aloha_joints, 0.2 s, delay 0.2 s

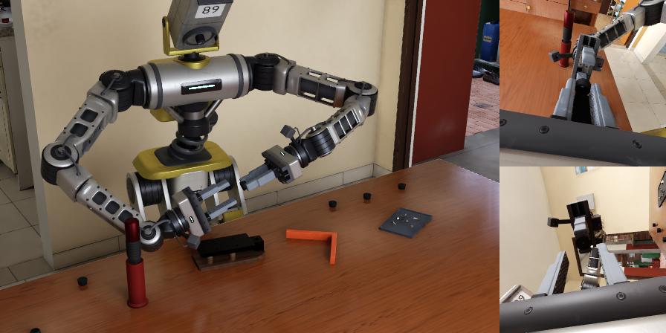R joints 63 45 -95 81 23 66 -42, 457 -73 193, 0 94 35, 0 35 -94, 42. L joints 80 41 -89 97 -36 36 -70, 461 -20 212, 1 -94 -35, -100 -1 0, 21. Torso joints 361. Base. Camera 1903 -668 916, -84 38 -39, 41 91 0
[1.394, 0.719, -1.561, 1.694, -0.629, 0.629, -1.219, 0.19, 1.107, 0.791, -1.658, 1.418, 0.398, 1.160, -0.730, 0.39, 0.361, 0.000, 0.000, 0.000]

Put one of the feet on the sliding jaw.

[1.574, 0.664, -1.732, 1.697, -0.819, 0.665, -1.149, 0.15, 1.201, 1.039, -1.734, 1.635, 0.154, 1.015, -0.777, 0.39, 0.365, 0.000, 0.000, 0.000]
